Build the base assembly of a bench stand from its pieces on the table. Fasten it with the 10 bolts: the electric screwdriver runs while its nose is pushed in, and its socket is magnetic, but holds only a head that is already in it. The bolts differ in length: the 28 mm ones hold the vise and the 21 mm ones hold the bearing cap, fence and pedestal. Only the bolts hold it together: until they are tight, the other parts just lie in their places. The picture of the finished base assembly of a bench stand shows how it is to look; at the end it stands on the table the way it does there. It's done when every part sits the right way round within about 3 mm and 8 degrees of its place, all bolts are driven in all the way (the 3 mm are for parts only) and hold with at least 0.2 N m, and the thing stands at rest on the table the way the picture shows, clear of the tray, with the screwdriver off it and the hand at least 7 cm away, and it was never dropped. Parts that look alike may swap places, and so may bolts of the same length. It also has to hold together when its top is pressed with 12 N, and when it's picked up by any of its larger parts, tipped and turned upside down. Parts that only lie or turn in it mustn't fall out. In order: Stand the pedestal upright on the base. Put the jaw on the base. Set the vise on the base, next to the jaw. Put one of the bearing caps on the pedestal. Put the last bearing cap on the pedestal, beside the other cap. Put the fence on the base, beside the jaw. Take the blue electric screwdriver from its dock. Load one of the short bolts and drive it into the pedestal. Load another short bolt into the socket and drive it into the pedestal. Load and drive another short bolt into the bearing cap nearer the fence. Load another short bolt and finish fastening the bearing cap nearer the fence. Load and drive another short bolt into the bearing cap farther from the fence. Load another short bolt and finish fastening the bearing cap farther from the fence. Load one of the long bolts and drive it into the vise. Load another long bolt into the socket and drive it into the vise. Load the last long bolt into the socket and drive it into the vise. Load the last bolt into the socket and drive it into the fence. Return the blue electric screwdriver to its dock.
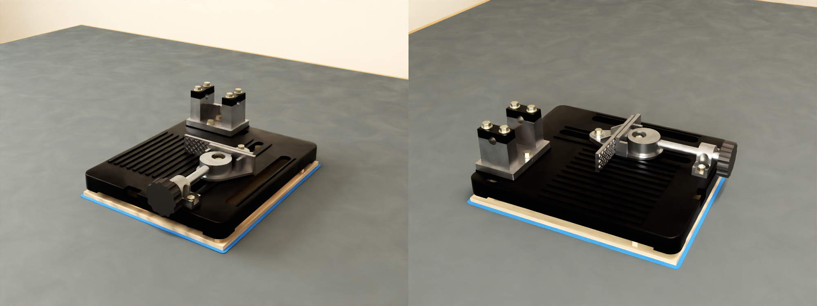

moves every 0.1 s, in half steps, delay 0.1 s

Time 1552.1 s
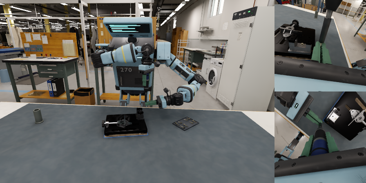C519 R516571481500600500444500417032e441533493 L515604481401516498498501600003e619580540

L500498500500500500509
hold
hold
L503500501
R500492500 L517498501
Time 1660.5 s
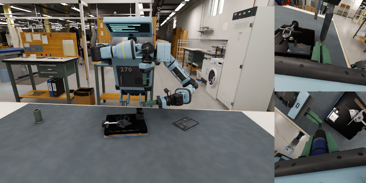C519 R516569481500600500444500417032e440524493 L515603481401513498498500600004e611592547

R500506500
R500510500
R500512500
R500512500
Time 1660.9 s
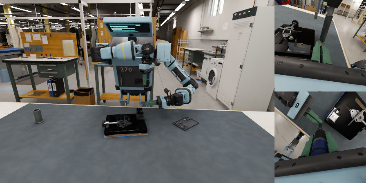C519 R516570481500600500444500417032e440525493 L515604481401514498498500600004e611591547

R500508500
hold
hold
hold
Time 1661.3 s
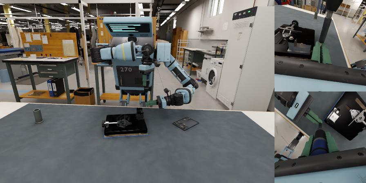C519 R516571481500600500444500417032e440525493 L515603481401514498498500600004e611591547

hold
Re510568499
hold
hold
hold
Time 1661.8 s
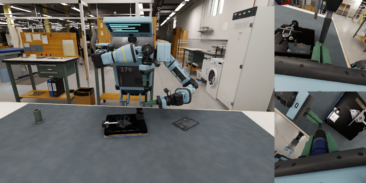C519 R516571481500600500444500417032e442534493 L515604481401514498498500600004e611591547

hold
hold
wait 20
L500498500501500502514
L500498500501500502509
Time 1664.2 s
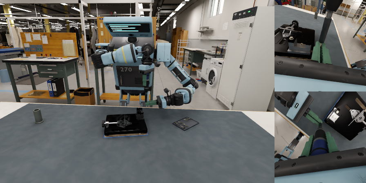C519 R516571481500600500444500417032e442534493 L515603481401514498498500600004e611591547

hold
R500494500 L513500500500500500500
R500486500e498480501 L532496500
R492474488e492456501 L541486497513496489500
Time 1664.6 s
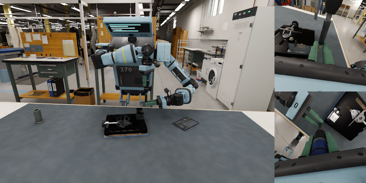C519 R516571481500600500444500417032e442534493 L516603481401513498498500600014e612591547

R485462471e485440500 L539474492533492477500
R470462446e482450502 L536476488547490470500
R461468424 L537488486552486467500
R457490417 L540496481554480464500
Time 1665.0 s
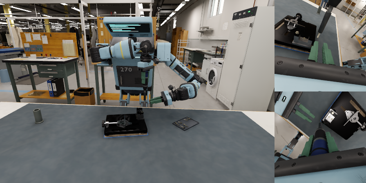C519 R513565475500600500444500417032e439524493 L524599480404527498492480598013e620580545

R459522423 L543506482553476462500
R472534444 L546504481549472463500
R488536475 L546510481547468464500
R498524492 L548514480547466462500
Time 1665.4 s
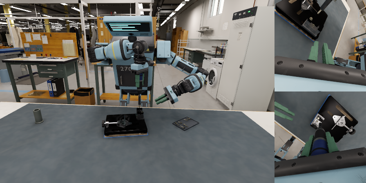C519 R504567459500600501444501417032e436526493 L533599476415553497467450580013e626566539

R500510500 L550514480545464463500
L551516482541460464500
L549518482538456463500
L548520480534454462500
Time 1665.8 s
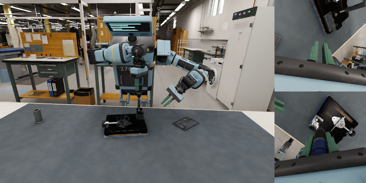C519 R504571459500600500444500417032e436528493 L544602472433574498434442548013e627560535

L548522480530452463500
L551524482528450464500
L549526482526450462500
L549528482521448462500
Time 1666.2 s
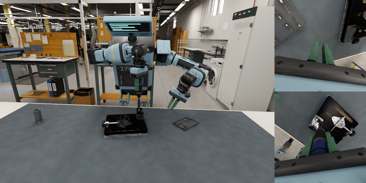C519 R504571459500600500444500417032e436528493 L555607467457590498410457507013e625558530

L549532482518446463500
L545536484512446465500
L539540485508450466500
L530538490505460471500
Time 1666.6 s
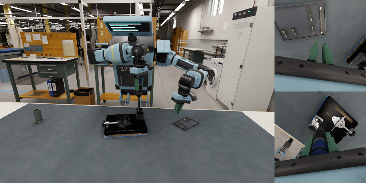C519 R504571459500600500444500417032e436528493 L565613464483599499407484466013e621560525

L519534494502472480500
L511522496501484489500
L504508499501494496500
hold
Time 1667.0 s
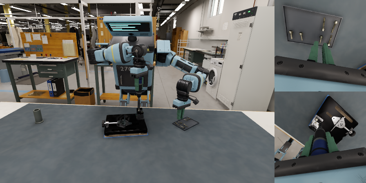C519 R504571459500600500444500417032e436528493 L570621462499600499416499445013e618562522

hold
hold
L500500500
hold
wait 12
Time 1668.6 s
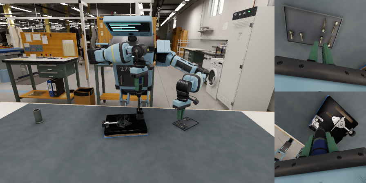C519 R504571459500600500444500417032e436528493 L570621462499600500417499445013e618562522

hold
hold
hold
hold
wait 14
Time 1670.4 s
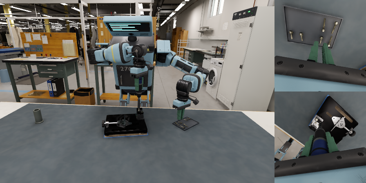C519 R504571459500600500444500417032e436528493 L570621462499600500417499445013e618562522

hold
hold
hold
hold
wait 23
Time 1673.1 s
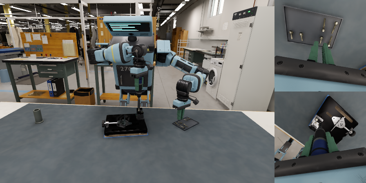C519 R504571459500600500444500417032e436528493 L570621462499600500417499445013e618562522

hold
hold
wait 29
R500500500
R500502500
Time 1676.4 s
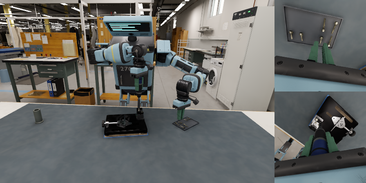C519 R504571459500600500444500417032e436528493 L570621462499600500417499445013e618562522

R500504500
R500504500
R500504500
R500502500
